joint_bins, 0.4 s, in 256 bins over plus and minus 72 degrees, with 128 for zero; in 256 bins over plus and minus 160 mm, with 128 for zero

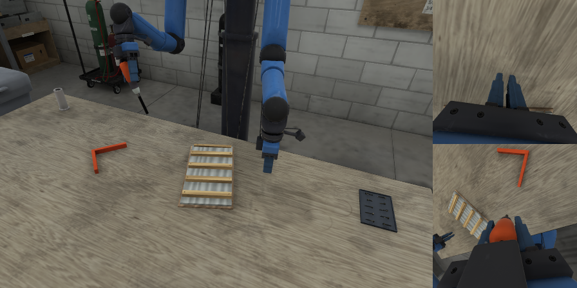R joints 7 3 124 17 -110 22, 480 -200 264, 30 24 -92, -30 -90 -33, 39. L joints 18 16 72 0 -88 -95, 507 358 55, -1 1 -100, 97 23 -1, 12. Torso joints 762. Base. Camera 1240 504 665, -74 -34 -58, -42 91 1

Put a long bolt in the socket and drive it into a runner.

106 128 125 129 140 137 3 128 128 128 128 128 128 32 128 128 128 128
